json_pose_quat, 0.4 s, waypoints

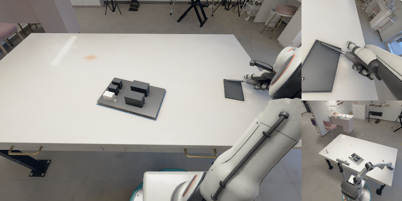R 562 -415 -12, -18 7 -98, 81 -56 -19, 0, tips 93 135 113, 31 45 96, 8 45 81, -16 45 72, -41 60 63. Base. Head 0 50. Camera 18 155 592, 64 0 -77, 0 -100 0
{"arm": {"position": [0.562, -0.415, -0.012], "rotation": [0.076, -0.881, -0.462, 0.064], "gripper": 0.000, "thumb": [0.093, 0.135, 0.113], "index": [0.031, 0.045, 0.096], "middle": [0.008, 0.045, 0.081], "ring": [-0.016, 0.045, 0.072], "little": [-0.041, 0.060, 0.063]}, "base": [0.000, 0.000, 0.000], "head": [0.000, 0.874]}

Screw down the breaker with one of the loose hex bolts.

{"arm": {"position": [0.564, -0.412, -0.014], "rotation": [0.074, -0.883, -0.459, 0.066], "thumb": [0.091, 0.136, 0.114], "index": [0.031, 0.045, 0.092], "middle": [0.008, 0.049, 0.081], "ring": [-0.017, 0.047, 0.070], "little": [-0.041, 0.059, 0.064]}}
